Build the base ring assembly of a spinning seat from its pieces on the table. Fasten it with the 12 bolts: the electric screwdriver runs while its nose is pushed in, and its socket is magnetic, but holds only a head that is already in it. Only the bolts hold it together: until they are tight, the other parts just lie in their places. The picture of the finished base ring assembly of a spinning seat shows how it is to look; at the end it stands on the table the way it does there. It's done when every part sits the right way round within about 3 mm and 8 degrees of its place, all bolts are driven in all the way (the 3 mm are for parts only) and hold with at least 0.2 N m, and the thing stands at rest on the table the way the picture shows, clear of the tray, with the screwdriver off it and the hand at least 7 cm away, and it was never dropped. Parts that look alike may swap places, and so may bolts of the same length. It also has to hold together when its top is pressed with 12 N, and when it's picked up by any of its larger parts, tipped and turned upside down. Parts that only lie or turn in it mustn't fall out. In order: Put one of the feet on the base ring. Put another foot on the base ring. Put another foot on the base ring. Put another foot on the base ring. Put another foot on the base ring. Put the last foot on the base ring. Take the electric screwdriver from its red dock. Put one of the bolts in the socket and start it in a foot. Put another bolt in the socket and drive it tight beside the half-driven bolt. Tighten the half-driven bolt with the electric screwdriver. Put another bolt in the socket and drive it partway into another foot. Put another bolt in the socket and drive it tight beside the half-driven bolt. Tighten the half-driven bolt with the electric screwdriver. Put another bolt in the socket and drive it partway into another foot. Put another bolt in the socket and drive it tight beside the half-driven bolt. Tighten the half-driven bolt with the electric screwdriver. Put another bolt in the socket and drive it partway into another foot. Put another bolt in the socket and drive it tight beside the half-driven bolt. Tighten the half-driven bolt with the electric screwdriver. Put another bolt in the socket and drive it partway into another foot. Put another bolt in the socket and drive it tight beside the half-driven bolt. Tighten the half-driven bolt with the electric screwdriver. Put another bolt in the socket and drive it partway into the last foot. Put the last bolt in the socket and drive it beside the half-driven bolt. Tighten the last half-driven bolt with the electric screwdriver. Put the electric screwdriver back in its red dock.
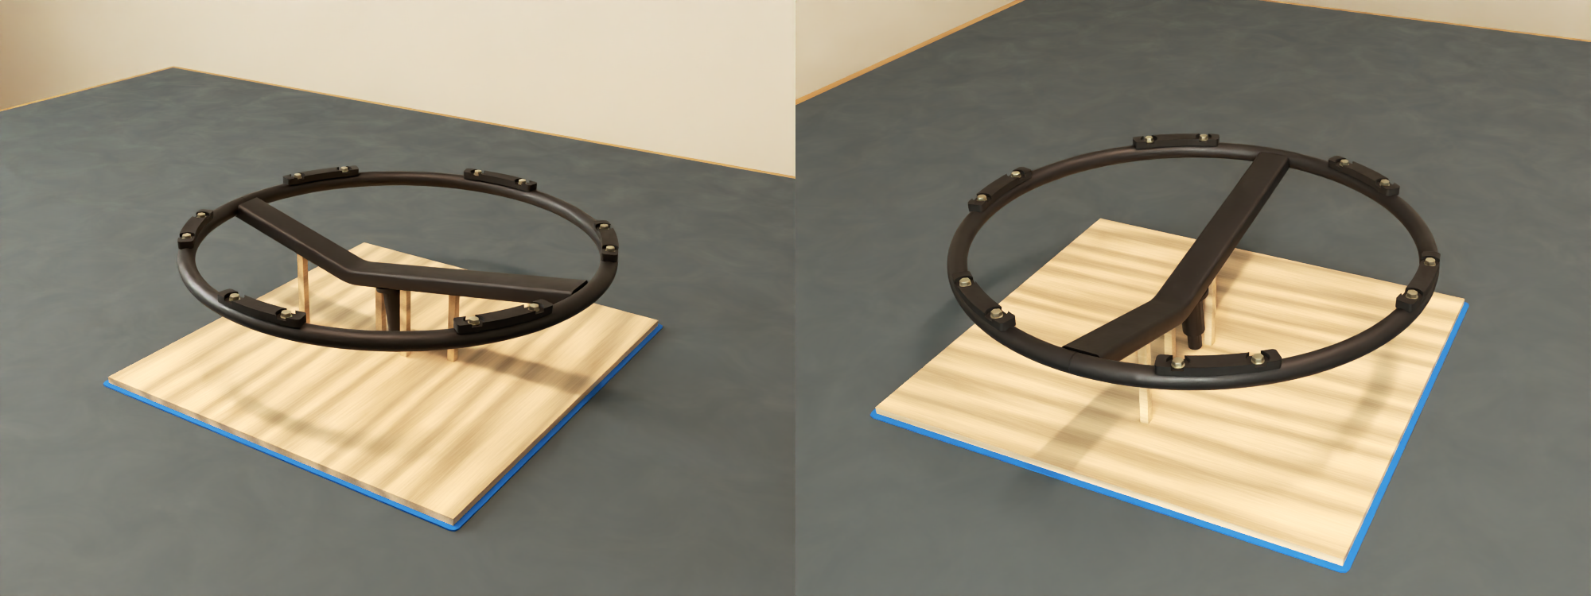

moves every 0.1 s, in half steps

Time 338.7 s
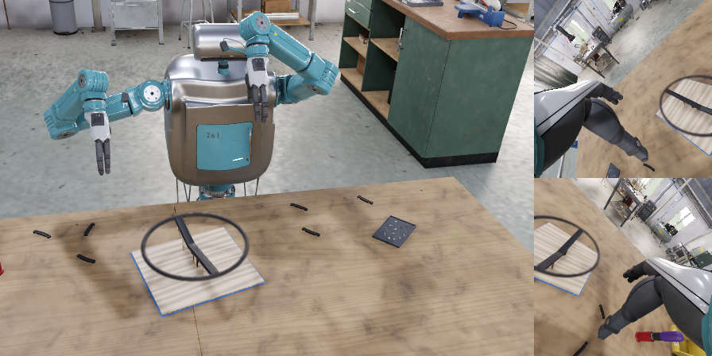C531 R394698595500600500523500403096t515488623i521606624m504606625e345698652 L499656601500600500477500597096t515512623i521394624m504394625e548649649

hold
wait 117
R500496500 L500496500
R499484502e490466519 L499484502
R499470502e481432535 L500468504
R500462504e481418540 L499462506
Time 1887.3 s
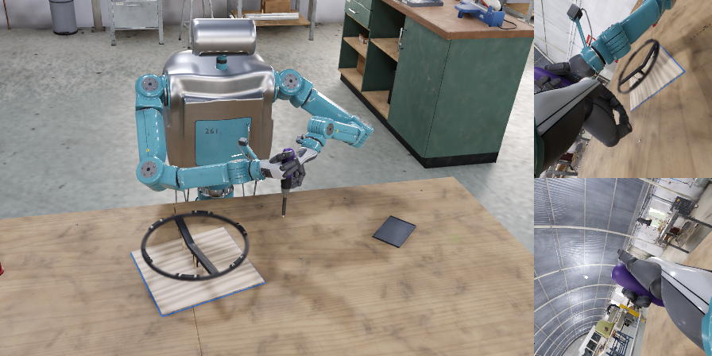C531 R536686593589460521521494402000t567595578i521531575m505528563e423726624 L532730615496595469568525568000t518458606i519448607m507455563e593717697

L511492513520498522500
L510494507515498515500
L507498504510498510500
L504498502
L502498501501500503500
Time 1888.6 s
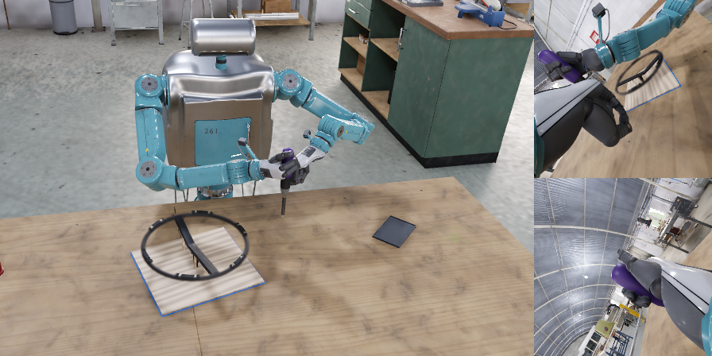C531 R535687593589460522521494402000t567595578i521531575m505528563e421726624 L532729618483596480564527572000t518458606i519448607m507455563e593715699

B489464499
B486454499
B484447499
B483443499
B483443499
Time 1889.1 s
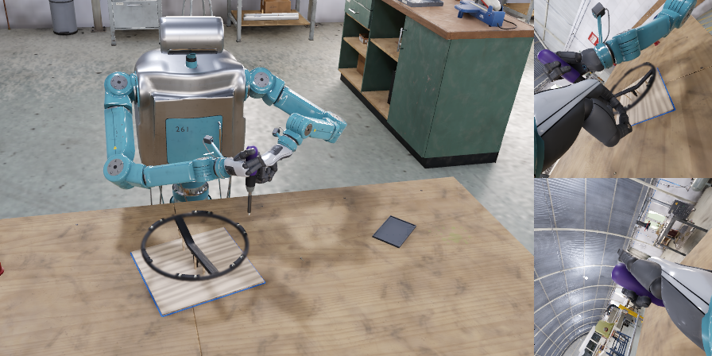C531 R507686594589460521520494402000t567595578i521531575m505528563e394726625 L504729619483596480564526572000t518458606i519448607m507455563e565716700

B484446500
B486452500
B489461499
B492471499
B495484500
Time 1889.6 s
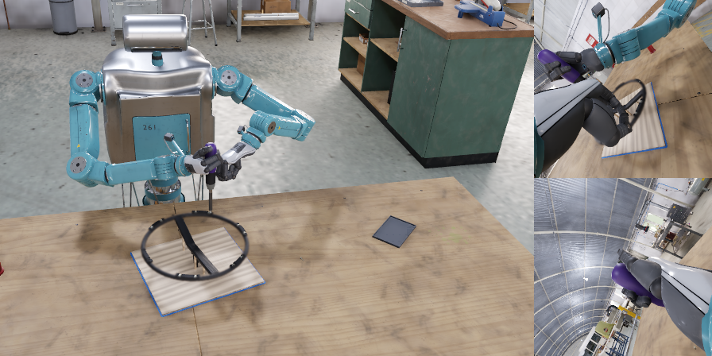C531 R481686594589460521520494402000t567595578i521531575m505528563e368726626 L477729619483597480564526572000t518458606i519448607m507455563e539716700

hold
hold
hold
hold
hold
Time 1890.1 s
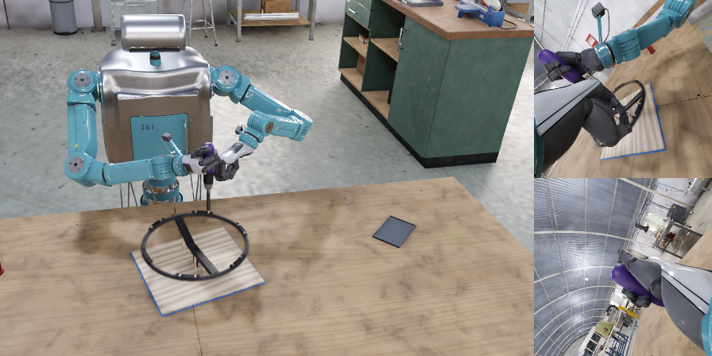C531 R480686595589460521520494402000t567595578i521531575m505528563e367726627 L477729620483596480564526572000t518458606i519448607m507455563e539716701

hold
hold
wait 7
R500496500 L500498500
Re496498486 Le503506495
Re494500477 L500498500e506514489
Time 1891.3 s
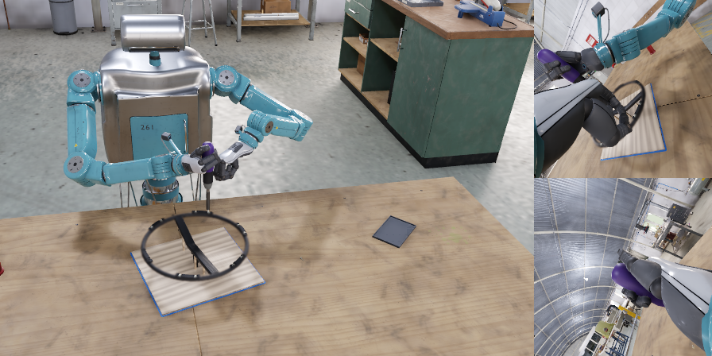C531 R480686595589460521520494402000t567595578i521531575m505528563e366726626 L477729620483596480564526572000t518458606i519448607m507455563e539716700

R500500500e492500468 L500498500e508520486
Re492498464 Le508520481
Re495500463 Le509522480
Re495500463 Le509524480
Re497500467 L500500500e507524479
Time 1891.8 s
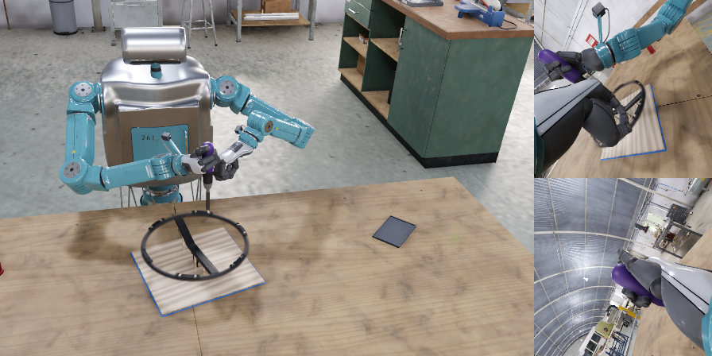C531 R480686595589460521520494402000t567595578i521531575m505528563e365728617 L477729620483596480564526572000t518458606i519448607m507455563e541722696

R502498501e499502472 Le505520482
R502500501e500500479 L500502500e505516487
R500502500
R500500500
L499500502
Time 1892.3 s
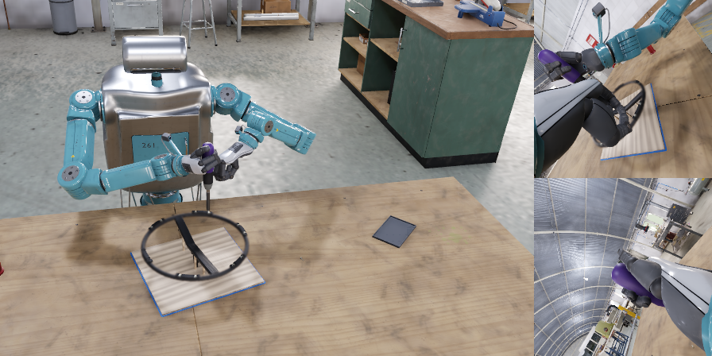C531 R480686595589460521520494402000t567595578i521531575m505528563e365729613 L477729619483596480564526572000t518458606i519448607m507455563e542725693

R500500500
hold
hold
hold
L500500500
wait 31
R500498500
R500494500 L500500491501496503500t500499499i500500499m500500502
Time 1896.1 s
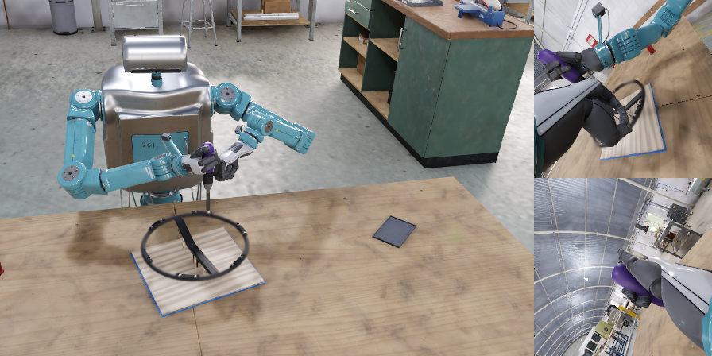C531 R480686595589460521520494402000t567595578i521531575m505528563e365729613 L477729619483596480564526572000t518458606i519448607m507455563e542725693

R498488499 L499498477501492507500t500504500i500495500m500503505
R492486489499504502500 L499498456501486512500t500508501i499492501m499501507
R482486474499508502500 L496500436500480516500i499493501m499501509
R466488457500514500500 L495502417500474521500
R454492441500518500500 L494504406499470522500
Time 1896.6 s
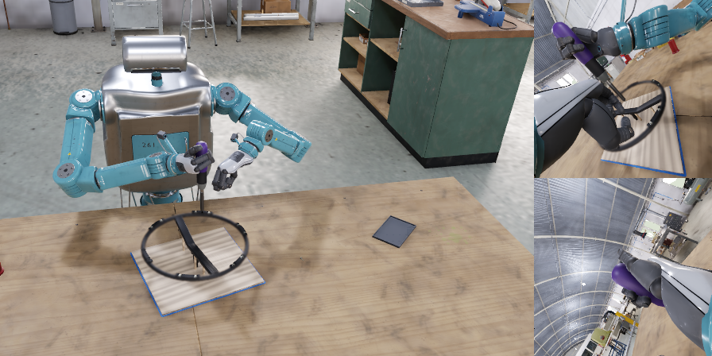C531 R475683588590460514513494401000t567595578i521531575m505528563e363726612 L476729603473593477546534582003t518466607i518440608m506457573e537729685

R446498428499520502500 L491506399501468523500
R443504421499522502500 L486510399501468523500
R439508419500524500500 L482512399499470522500
R441508420500524500500e471502498 L478514397498470520500
R441506420500526500500 L469516397498470517500
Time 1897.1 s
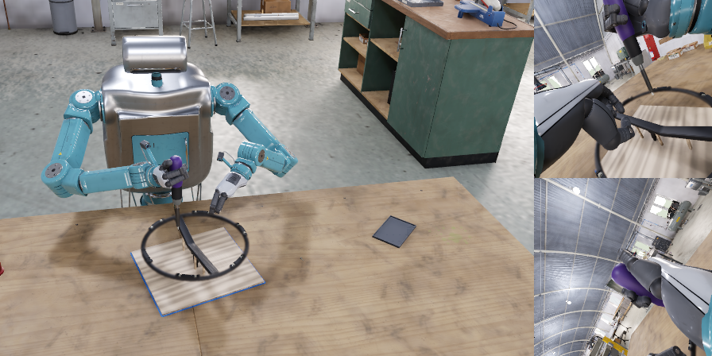C531 R460685566591460495492493401000t567595578i521531575m505528563e354726612 L471732576462587469515539591003t518466607i518440608m506457574e525736670

R438504421499526502500 L462516398497472514500
R438502421499524502500 L456516401495474513500
R442504426500522500500 L449516404493476510500
R453514436500520500500 L440516409490478506500
R461520450500516500500 L435510415486480504500
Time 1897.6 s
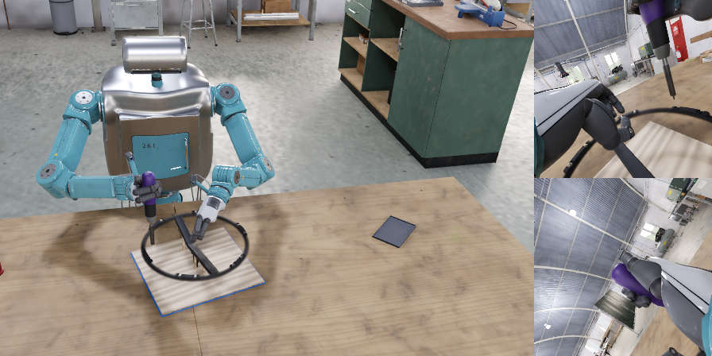C531 R445687546589460477472493404000t567595578i521531575m505528563e350727612 L458736550461582457492544590003t518466607i518440608m506457574e504738654

R476522469502510501500 L435506426486484501500
R487522486e496506503 L441502441487488500500
R496520495 L457498458489492499500
R498514499 L470498475491496500500
R502506501 L486498488
